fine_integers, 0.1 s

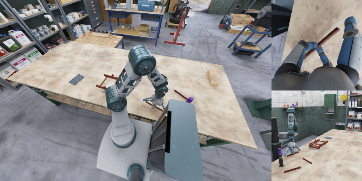R -110 -306 41, 0 0 -100, -30 -95 0, 1, tips 0 -10 158, 109 0 150, 0 10 158, -113 0 147. Base. Head -75 54. Camera -41 92 778, 15 -57 -81, -97 -26 0
-11038,-30562,4050,-31040,4741,-30,91,0,-970,15808,10851,0,14971,0,1021,15840,-11295,0,14721,0,0,0,-13097,9417

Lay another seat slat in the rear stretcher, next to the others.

-11015,-30663,4941,-31025,4743,-47,0,0,-365,15568,10688,0,15124,0,114,15397,-10895,0,14921,-27,0,5,-13092,9416
